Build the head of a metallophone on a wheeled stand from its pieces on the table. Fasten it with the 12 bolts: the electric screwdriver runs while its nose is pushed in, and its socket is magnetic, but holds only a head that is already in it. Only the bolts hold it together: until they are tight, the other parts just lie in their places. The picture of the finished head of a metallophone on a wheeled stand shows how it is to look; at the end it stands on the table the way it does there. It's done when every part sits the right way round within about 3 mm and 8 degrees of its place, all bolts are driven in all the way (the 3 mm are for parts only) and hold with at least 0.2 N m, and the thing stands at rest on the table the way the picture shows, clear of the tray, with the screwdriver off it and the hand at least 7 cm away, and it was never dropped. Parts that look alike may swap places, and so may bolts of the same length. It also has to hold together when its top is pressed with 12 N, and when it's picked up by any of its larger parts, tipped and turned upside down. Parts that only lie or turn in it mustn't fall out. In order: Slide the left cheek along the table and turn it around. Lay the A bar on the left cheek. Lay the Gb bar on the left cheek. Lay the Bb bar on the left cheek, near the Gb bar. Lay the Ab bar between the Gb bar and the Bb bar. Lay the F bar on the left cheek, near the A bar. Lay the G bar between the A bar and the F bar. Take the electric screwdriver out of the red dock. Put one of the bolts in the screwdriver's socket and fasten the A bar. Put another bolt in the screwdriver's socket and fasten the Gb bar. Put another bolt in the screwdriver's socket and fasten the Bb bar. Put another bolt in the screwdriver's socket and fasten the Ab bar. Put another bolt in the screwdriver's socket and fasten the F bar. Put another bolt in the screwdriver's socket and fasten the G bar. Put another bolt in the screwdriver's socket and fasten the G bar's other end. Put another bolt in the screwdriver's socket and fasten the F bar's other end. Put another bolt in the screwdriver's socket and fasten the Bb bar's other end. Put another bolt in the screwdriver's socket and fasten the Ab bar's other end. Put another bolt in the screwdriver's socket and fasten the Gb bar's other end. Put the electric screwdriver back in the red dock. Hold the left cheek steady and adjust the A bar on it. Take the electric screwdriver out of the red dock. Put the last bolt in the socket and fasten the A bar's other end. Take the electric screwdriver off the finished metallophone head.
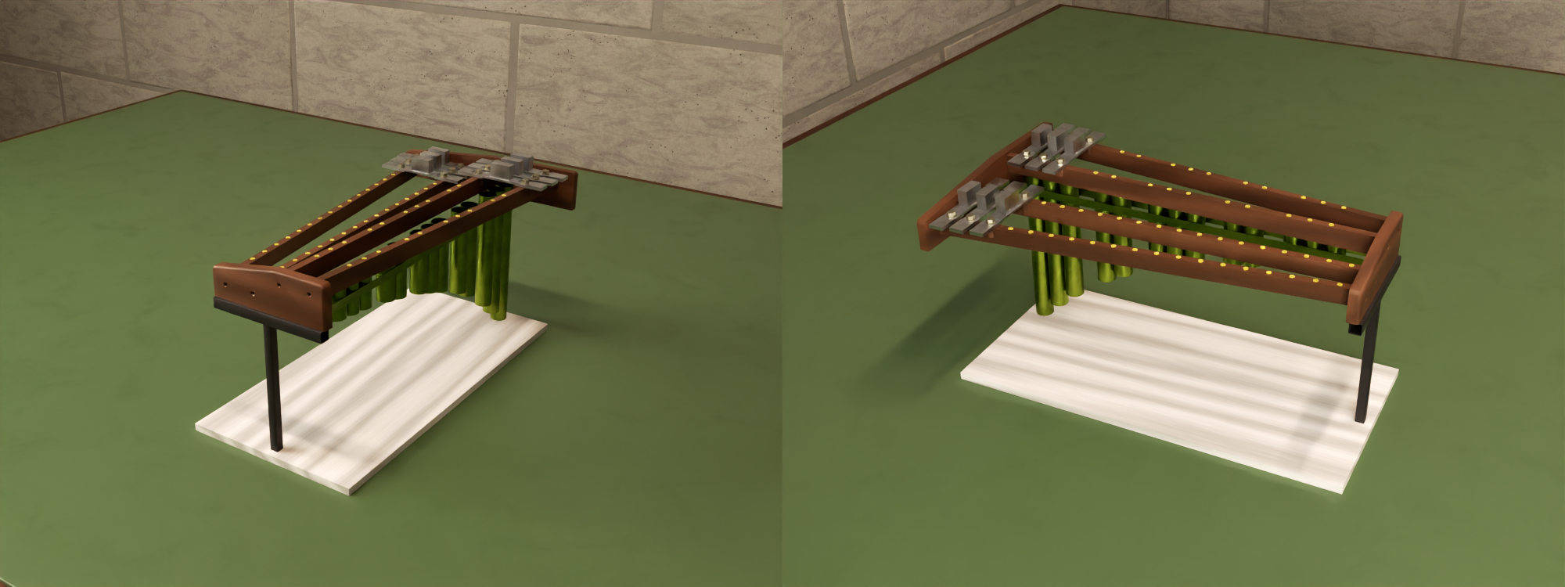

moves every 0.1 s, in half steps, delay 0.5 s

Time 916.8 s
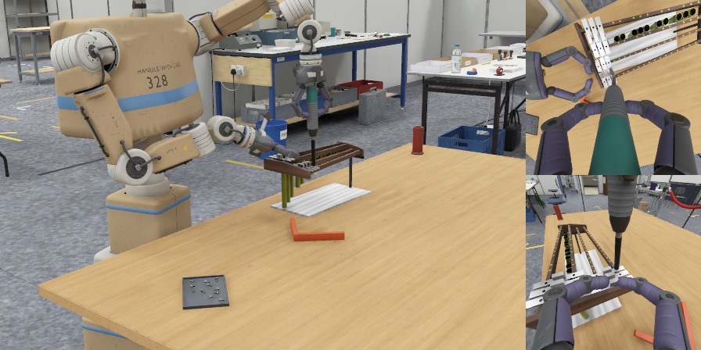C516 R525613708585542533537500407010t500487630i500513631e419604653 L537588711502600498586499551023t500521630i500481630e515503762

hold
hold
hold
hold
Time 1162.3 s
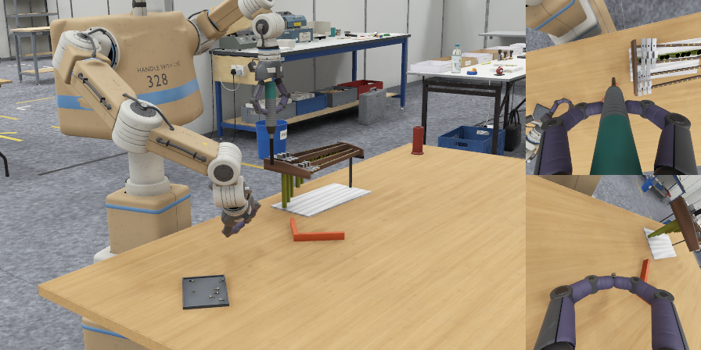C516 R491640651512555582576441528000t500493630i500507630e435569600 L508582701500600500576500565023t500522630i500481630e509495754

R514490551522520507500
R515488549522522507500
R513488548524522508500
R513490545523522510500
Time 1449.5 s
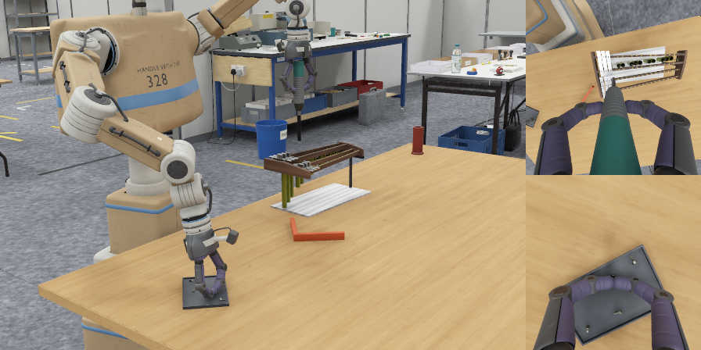C516 R475657582521597492461501408000t500493629i500506630e415558584 L528572725500600501576500565023t500521630i500481631e510490776

R513484558536554495500 L443510436
R515484559538554497500 L449520445
R515486559538554499500 L461532462
R516484561540556503500 L479540484
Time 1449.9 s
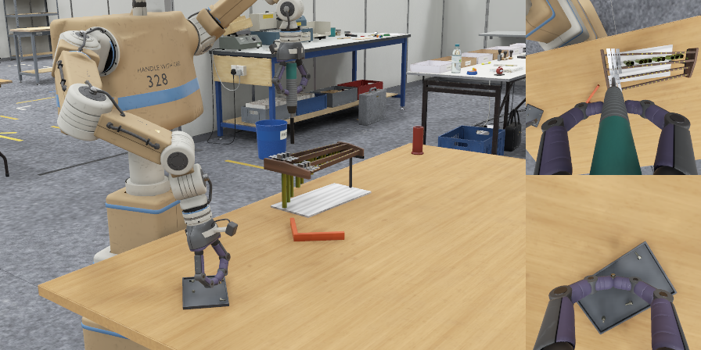C516 R477652587524597498446511417000t500493629i500506630e413556583 L520573716500600501576499565023t500521630i500481631e508489767

R515484559541556506500 L493534499
R515484559542554507500 L499516504
R515484559544554509500
R513486558544554511500
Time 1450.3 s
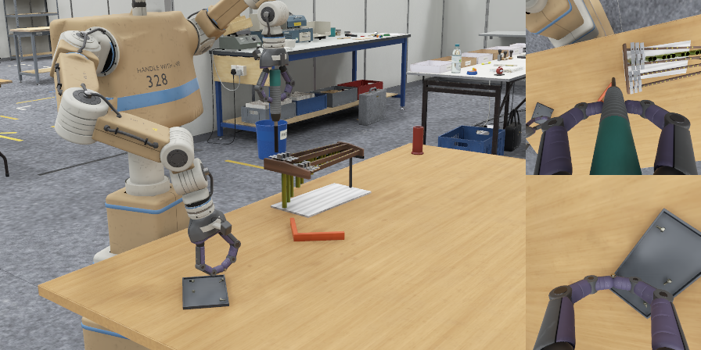C516 R480649599528595513420531449000t500493629i500506630e412559583 L509577702500600501576499565023t500521630i500481631e507492755

R515488559545552514500
R517488559545552517500
R519486557545550520500
R516484555546550523500
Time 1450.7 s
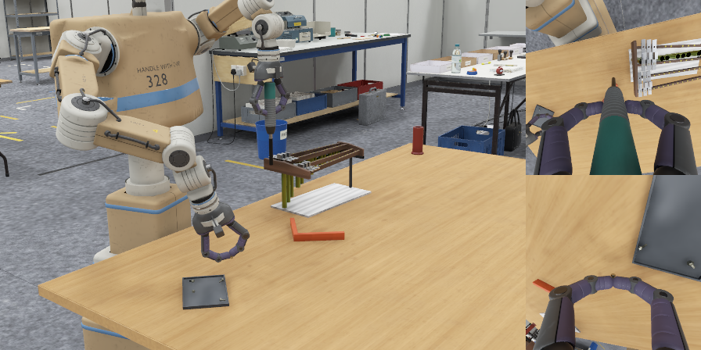C516 R484647612532590529406535495000t500493629i500506630e411563584 L508583701500600501576500565023t500521630i500481631e509495754

R514484557547550524500
R513486558549550525500
R513486558548548527500e502524517
R513486558548546530500
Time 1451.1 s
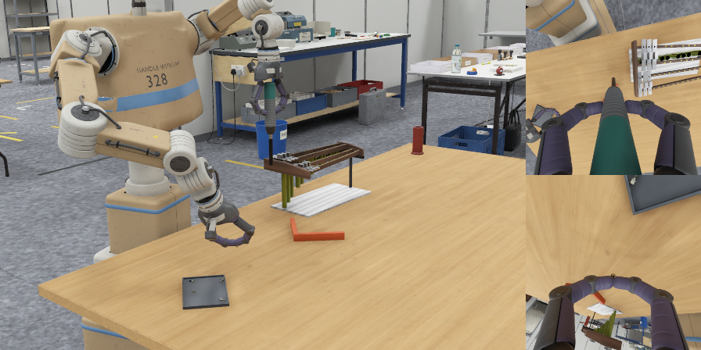C516 R487644624536582544410518540000t500493629i500506630e411568587 L508583701500600501576500565023t500521630i500481631e509495754

R512488560550544531500
R512488560551544532500
R512486560553542533500
R515486559553540536500
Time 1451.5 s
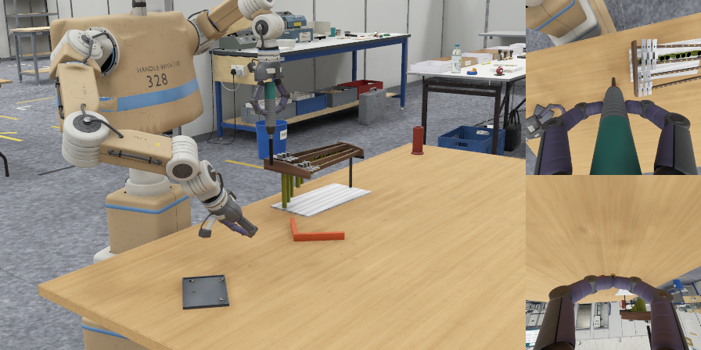C516 R491641636540572557431483570000t500493629i500506630e411573590 L508583701500600501576500565023t500521630i500481631e509495754

R515486559553540536500
R513486558552538538500
R513488558553536539500
R513488561557534541500
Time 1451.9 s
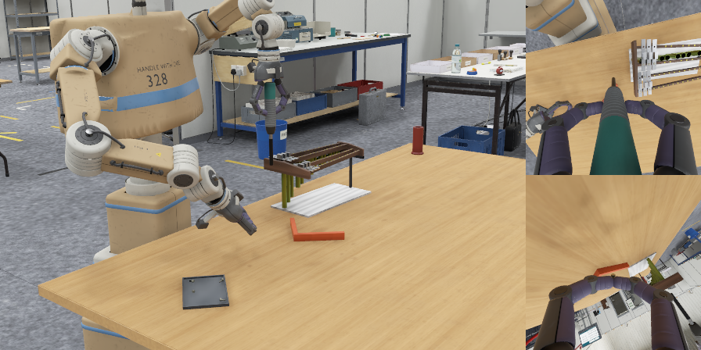C516 R494639649545559567464443574000t500493629i500506630e410580595 L508583701500600501576500565023t500521630i500481631e509495754

R515488562557534541500i500491494
R515486562557532541500
R513486561558530543500
R512488563561530542500
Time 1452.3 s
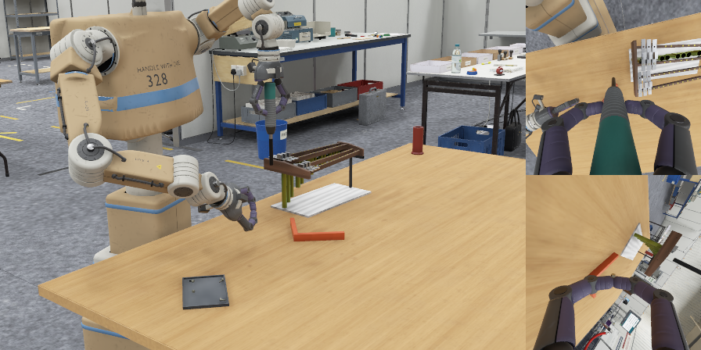C516 R497636661550545574503414551000t500493629i500506630e409588603 L508583701500600501576500565023t500521630i500481631e509495753

R513488561559528541500
R513488561561526542500
R513488558559524541500
R512486560561522542500
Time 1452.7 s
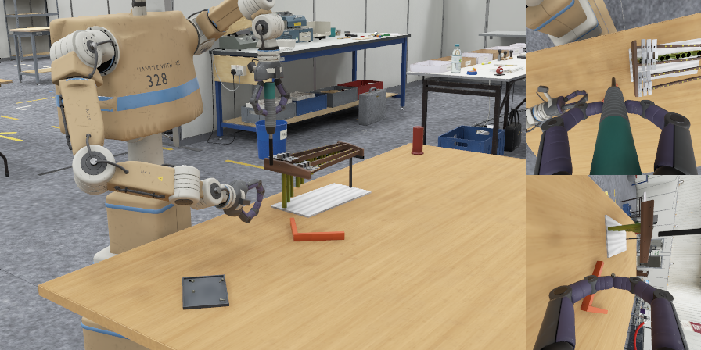C516 R501634673557530577539408508000t500493629i500506630e408596614 L508583701500600501576500565023t500521630i500481631e509495753

R512486560562522541500
R512486557561520539500
R510486553556516536500
R509488545546514528500
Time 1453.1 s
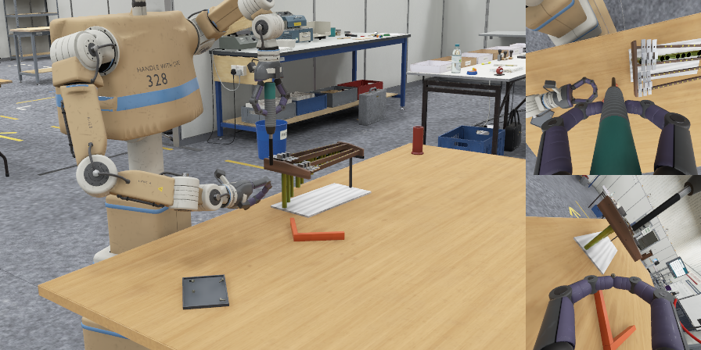C516 R504631687565514575563436456000t500493629i500506630e406603629 L508583701500600501576500565023t500521630i500481631e509495753

R507492531532510520500
R503494515515506509500
hold
R497496500500500500500
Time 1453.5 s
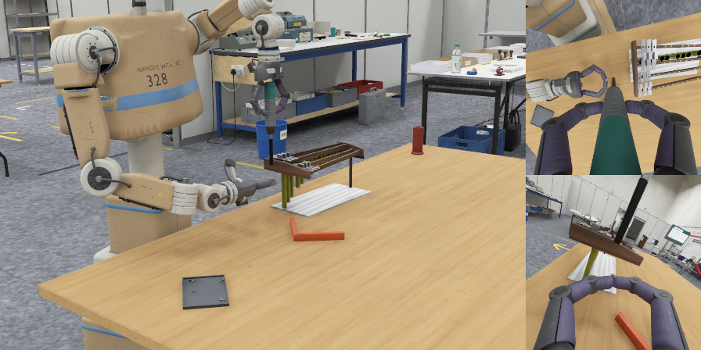C516 R507629698572504569568477431000t500493629i500506630e404606644 L508583701500600501576500565023t500521630i500481631e509495753

hold
hold
Rt500505497
hold
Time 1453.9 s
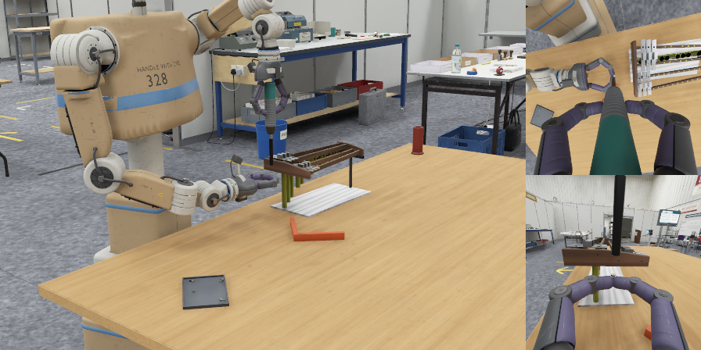C516 R509627703576499565565499424000t500493629i500506630e404607651 L508583701500600500576500565023t500521630i500481631e509495753

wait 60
L498502503
L498514506
L499524507
L498526506e505512496
L498518503
hold
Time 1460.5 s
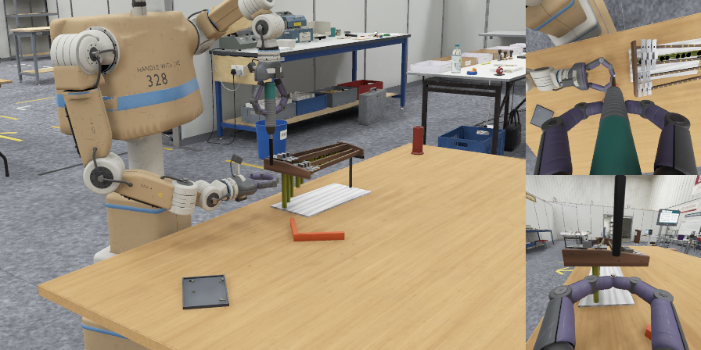C516 R509627703576500565565499424000t500493629i500506630e404607650 L508583701500600500576500565023t500521630i500481631e509496753

L497498500
hold
hold
hold
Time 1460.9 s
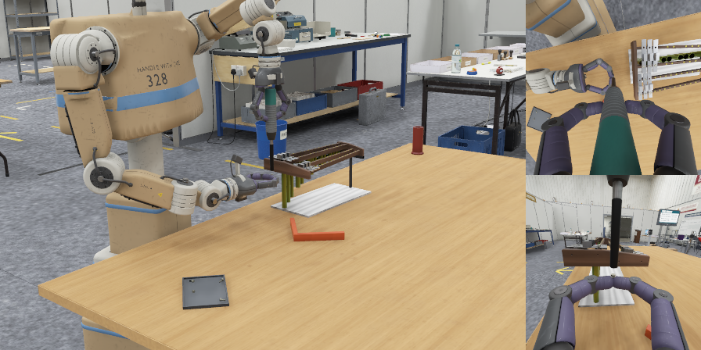C516 R509627703576500565565499424000t500493629i500506630e404607651 L508589702500600501576500565023t500521630i500481631e510498753

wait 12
L497498500
L498500499
L500500500
L499500502500504500500
L497498500500518500500
L497498500500532500500
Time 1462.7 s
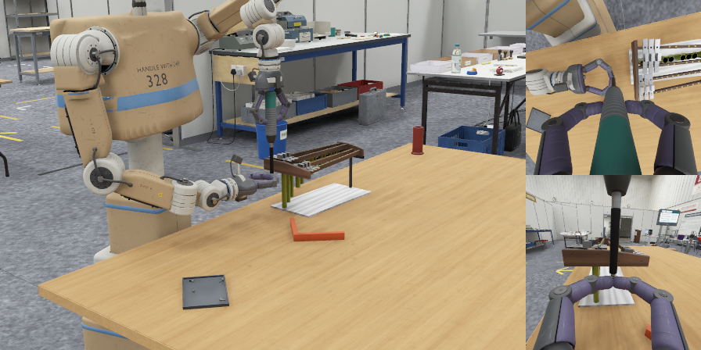C516 R509627703576500565565499424000t500493629i500506630e404607651 L508589702500600500576500565023t500521630i500481631e511498753

L497496500500540500500
L499496502500542500500
L498496503498540499500
L498498503498540499500
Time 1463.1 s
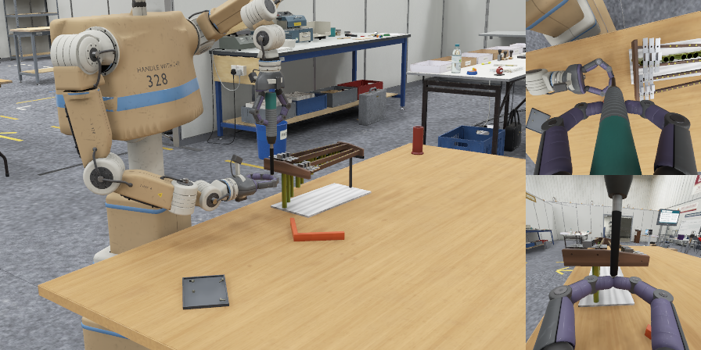C516 R509627703576500565565499424000t500493629i500506630e404607650 L508590702500600500578500563023t500521630i500481631e511499753

L498496503501540498500
L497496500501540498500
L497496500500540500500
L497496500500540500500e492490497
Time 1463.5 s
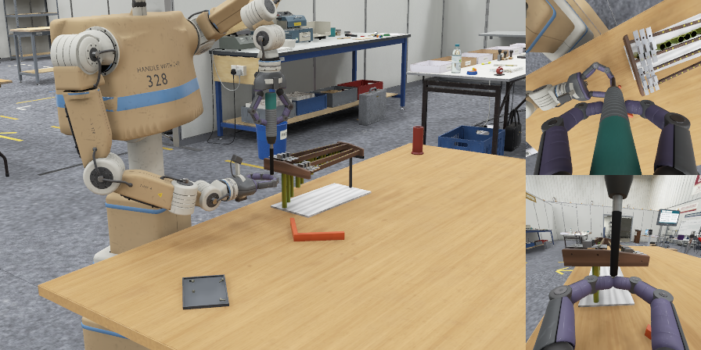C516 R509627703576500565565499424000t500493629i500506630e404607651 L508590702500600500594500535023t500521630i500481631e510498753

L499496502500540500500
L497496500500540500500
L499496502500540500500
L499496502500540500500
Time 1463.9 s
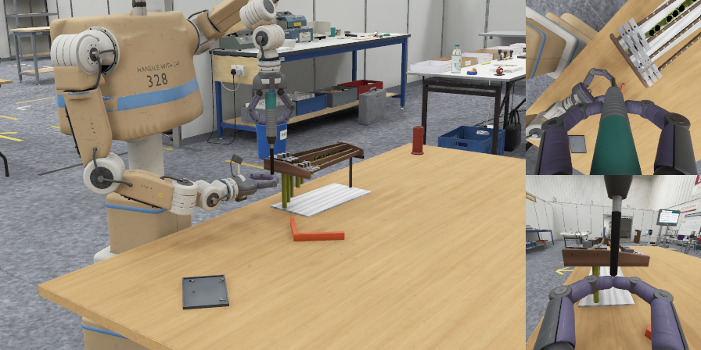C516 R509627703576500565565499424000t500493629i500506630e404607651 L508590702501600501599499510023t500521630i500481631e509496752

L497496500498540499500
L496496502498540499500
L499496502500540500500
L499496502500536500500
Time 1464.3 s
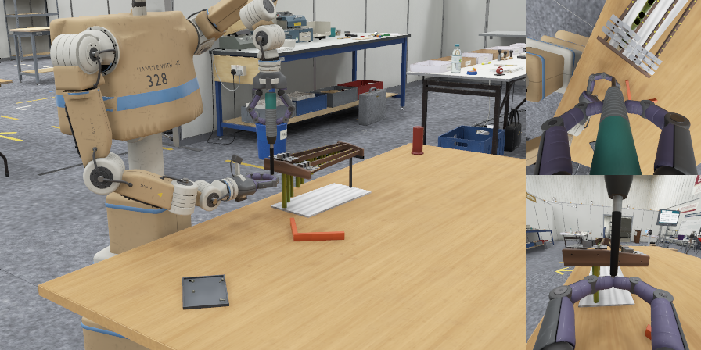C516 R509627703576500565565499424000t500493629i500506630e404607650 L508590702500600501597500477023t500521630i500481631e508495752

L499496502500522500500
hold
hold
L497496500
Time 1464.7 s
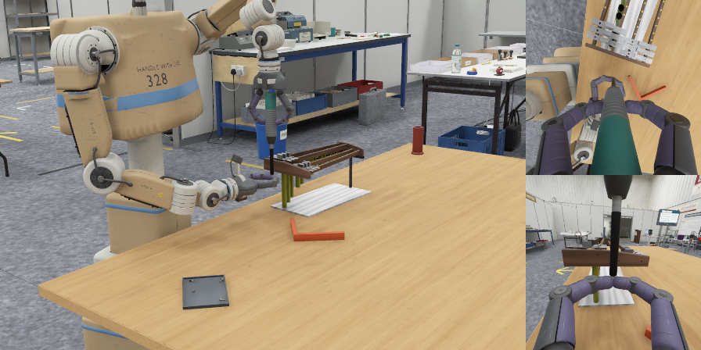C516 R509627703576500565565499424000t500493629i500506630e404607650 L508590702501600500588499453023t500521630i500481631e507494752

hold
hold
hold
hold
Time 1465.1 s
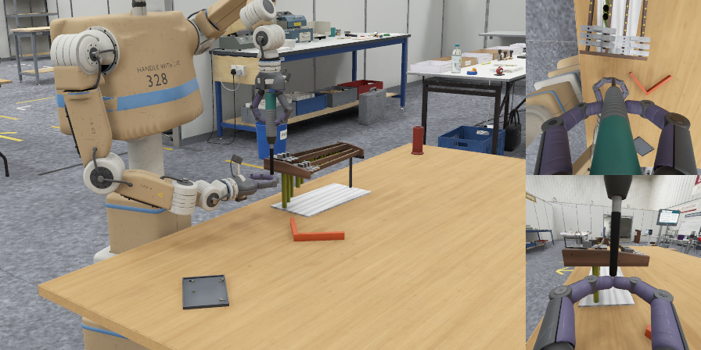C516 R509627703576500565565499424000t500493629i500506630e404607650 L508590702500600500581500442023t500521630i500481631e507493752

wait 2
L497496500500486500500e497498498
L497498500500470500500
L497498500500462497500
L497496500498460499500
L499496502500460500500
L499498502500460500500
L497498500500460500500
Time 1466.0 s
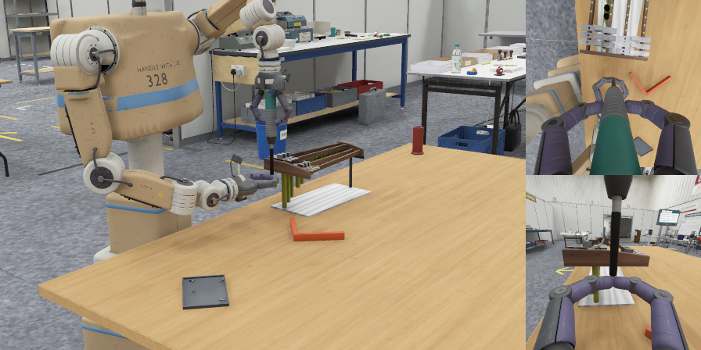C516 R509627703576500565565499424000t500493629i500506630e404607650 L508590702500600500585500448023t500521630i500481631e507493752

L497496500500462500500
L497496500500462500500
L497498500500460500500
L497498500500460500500
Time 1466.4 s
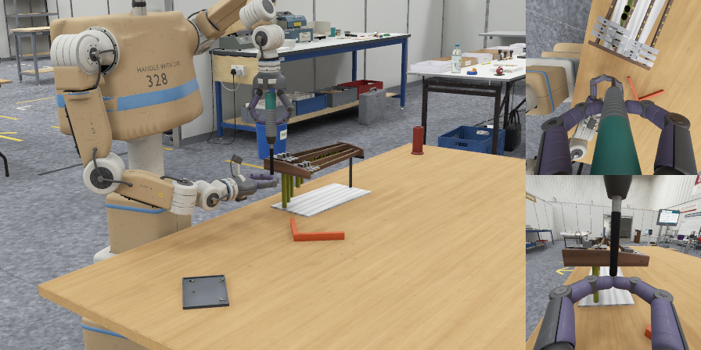C516 R509627703576500565565499424000t500493629i500506630e404607650 L508590702501600500597500474023t500521630i500481631e508495752

L499496502501460498500e501502498
L499496502500460500500
Rt500505498 L499496502500460500500
L499496502500460500500
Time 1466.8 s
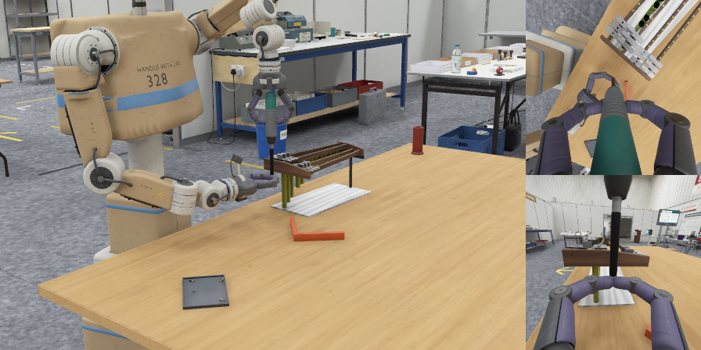C516 R509627703576500565565499424000t500493629i500506630e404607650 L508590702500600500600500503023t500521630i500481631e509497752

L499496502500460500500
Ri500490493 L498496499498460499500
L498496499501462498500
L497494500501474498500
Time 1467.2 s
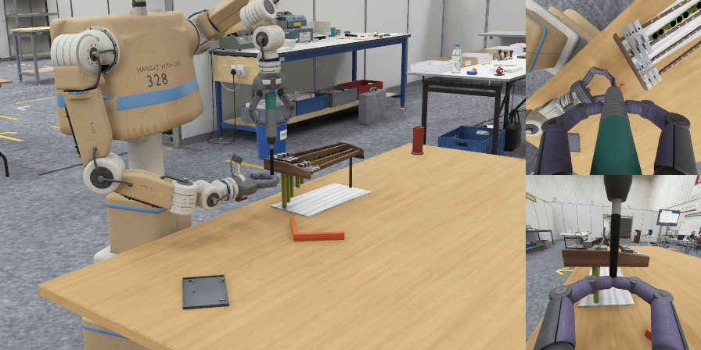C516 R509627703576500565565499424000t500493629i500506630e404607650 L508590702500600501595500532023t500521630i500481631e510498753

hold
hold
hold
hold
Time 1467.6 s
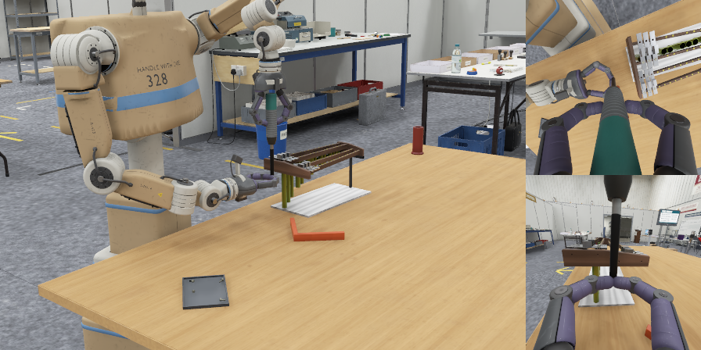C516 R509627703576500565565499424000t500493630i500506630e404607650 L508590702500600500581500559023t500521630i500481631e511499753

hold
hold
hold
hold
hold
